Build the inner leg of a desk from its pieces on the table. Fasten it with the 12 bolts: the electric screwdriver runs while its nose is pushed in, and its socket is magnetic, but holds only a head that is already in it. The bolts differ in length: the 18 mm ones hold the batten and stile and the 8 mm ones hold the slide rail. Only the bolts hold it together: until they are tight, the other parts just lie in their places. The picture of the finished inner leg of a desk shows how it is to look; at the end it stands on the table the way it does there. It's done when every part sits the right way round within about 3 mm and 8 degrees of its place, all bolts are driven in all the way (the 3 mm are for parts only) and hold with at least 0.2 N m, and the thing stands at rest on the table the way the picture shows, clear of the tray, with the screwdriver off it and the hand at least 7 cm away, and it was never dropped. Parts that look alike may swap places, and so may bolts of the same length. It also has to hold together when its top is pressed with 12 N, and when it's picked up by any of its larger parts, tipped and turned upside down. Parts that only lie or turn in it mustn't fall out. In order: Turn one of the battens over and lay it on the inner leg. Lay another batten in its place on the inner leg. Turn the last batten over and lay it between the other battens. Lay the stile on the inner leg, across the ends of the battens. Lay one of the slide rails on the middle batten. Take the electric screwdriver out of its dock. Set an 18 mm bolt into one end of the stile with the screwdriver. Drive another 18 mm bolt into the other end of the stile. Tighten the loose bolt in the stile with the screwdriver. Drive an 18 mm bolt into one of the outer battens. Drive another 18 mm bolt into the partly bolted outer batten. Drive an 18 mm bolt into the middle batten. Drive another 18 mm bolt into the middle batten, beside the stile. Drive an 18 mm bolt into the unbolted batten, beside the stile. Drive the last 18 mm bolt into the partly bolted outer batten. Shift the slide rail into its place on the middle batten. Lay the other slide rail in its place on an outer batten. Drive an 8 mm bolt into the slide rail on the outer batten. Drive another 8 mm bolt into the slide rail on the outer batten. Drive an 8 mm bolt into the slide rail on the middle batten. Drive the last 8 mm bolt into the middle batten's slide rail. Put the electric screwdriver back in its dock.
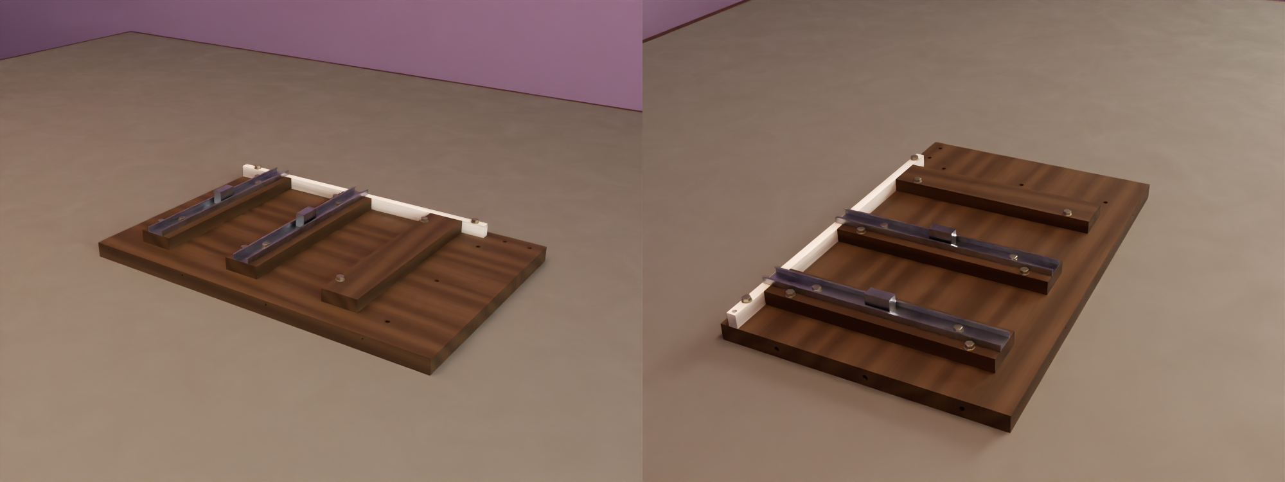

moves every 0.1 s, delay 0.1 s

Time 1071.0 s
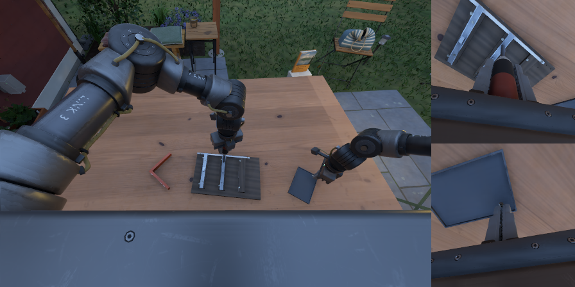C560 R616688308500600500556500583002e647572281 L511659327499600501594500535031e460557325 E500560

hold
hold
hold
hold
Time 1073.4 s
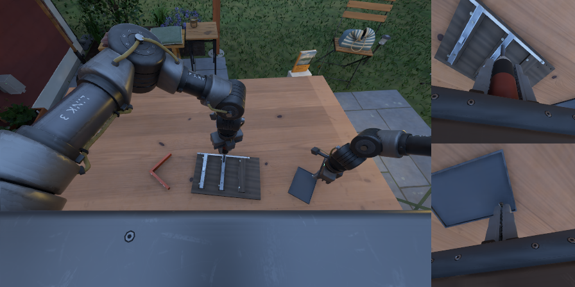C560 R616688308500600500556500583002e647572281 L511659327499600501594500535031e460557325 E500560

hold
hold
hold
hold
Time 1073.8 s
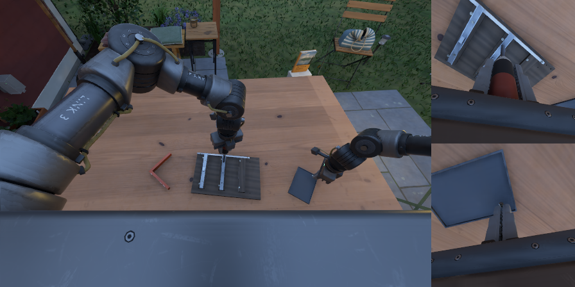C560 R616688308500600500556500583002e647572281 L511659327499600501594500535031e460557325 E500560

hold
hold
hold
hold
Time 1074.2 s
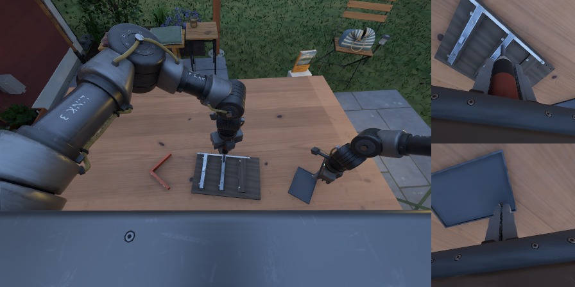C560 R616688308500600500556500583002e647572281 L511659327499600501594500535031e460557325 E500560

hold
hold
hold
hold
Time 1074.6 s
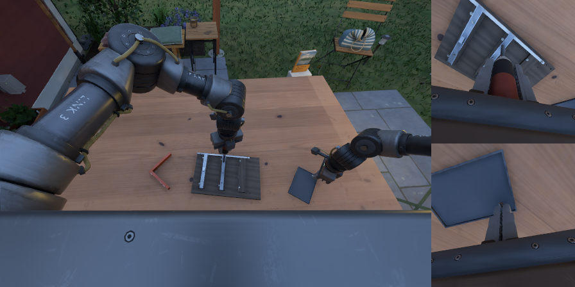C560 R616688308500600500556500583002e647572281 L511659327499600501594500535031e460557325 E500560

hold
hold
hold
hold
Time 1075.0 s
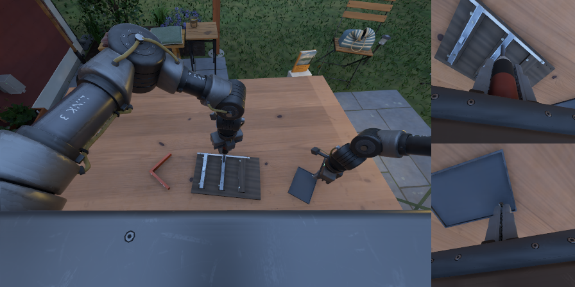C560 R616688308500600500556500583002e647572281 L511659327499600501594500535031e460557325 E500560

hold
hold
hold
hold
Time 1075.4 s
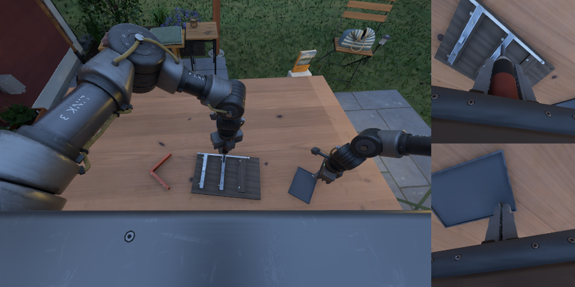C560 R616688308500600500556500583002e647572281 L511659327499600501594500535031e460557325 E500560

hold
hold
hold
hold
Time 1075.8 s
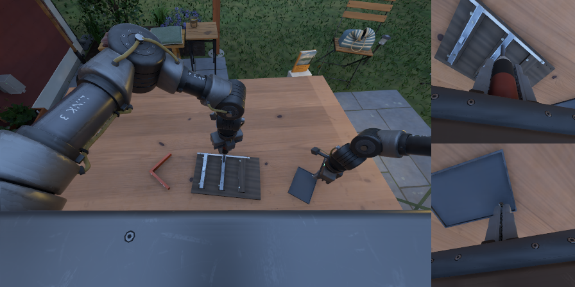C560 R616688308500600500556500583002e647572281 L511659327499600501594500535031e460557325 E500560

hold
hold
hold
hold
